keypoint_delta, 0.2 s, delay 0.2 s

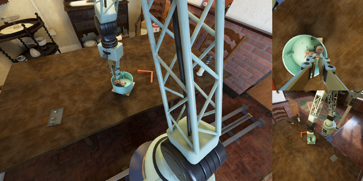R -144 558 574, 0 100 0, -89 0 45, 8. Base. Camera 670, 0 79 61, 100 0 0

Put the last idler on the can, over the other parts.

R504465510504500498496500502
